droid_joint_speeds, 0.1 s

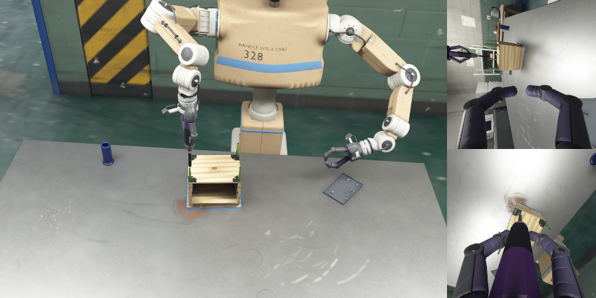R joints 123 25 -127 86 -70 31 -59, 446 -276 331, 0 1 -100, -90 -43 0, 26, tips 0 -25 146, 0 17 146. L joints 19 58 -50 85 -39 40 28, 323 227 131, 16 -92 -35, -23 31 -92, 12, tips 0 15 130, 0 -14 131. Torso joints 581. Base. Camera 1726 -138 1416, -75 -1 -66, -4 100 3

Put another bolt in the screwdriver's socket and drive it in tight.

[-0.20, 0.03, 0.04, 0.08, 0.08, -0.24, 0.32, 0.91, 0.000, 0.000, 0.000, 0.000, 0.000, 0.000, 0.60, 0.13, -0.58, -0.22, -0.14, -0.08, -1.53, 0.90, 0.000, 0.000, 0.000, 0.000, 0.000, 0.000, 0.000, 0.000, 0.000, 0.00]
